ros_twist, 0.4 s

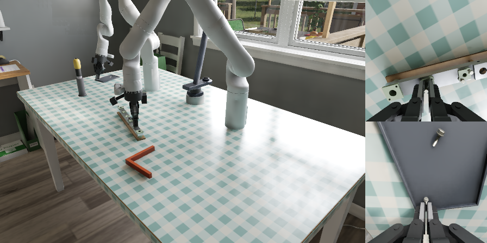R 226 -729 790, 32 1 -95, -5 100 0, 2. L 439 91 820, 0 -3 -100, -48 -88 3, 6. Camera 981 1032 1339, -59 -68 -44, -76 65 -1

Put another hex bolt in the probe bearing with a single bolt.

right_twist: {linear: {x: 0.000, y: 0.000, z: 0.000}, angular: {x: 0.00, y: 0.00, z: 0.00}}
right_gripper: {position: 0.000}
left_twist: {linear: {x: 0.000, y: 0.000, z: 0.000}, angular: {x: 0.00, y: 0.00, z: 0.00}}
left_gripper: {position: 0.021}
